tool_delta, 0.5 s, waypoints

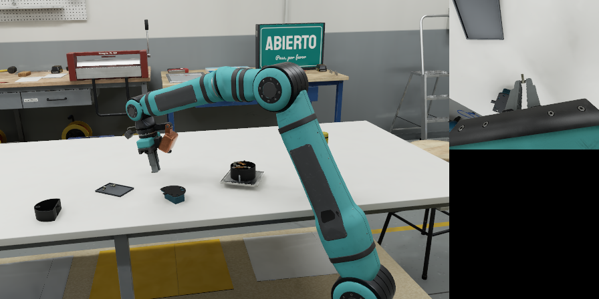R -258 531 1397, 16 99 -5, 22 1 98, 11. Camera 607, -1 32 95, 100 2 0

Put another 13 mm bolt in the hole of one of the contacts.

R322589506492433474489
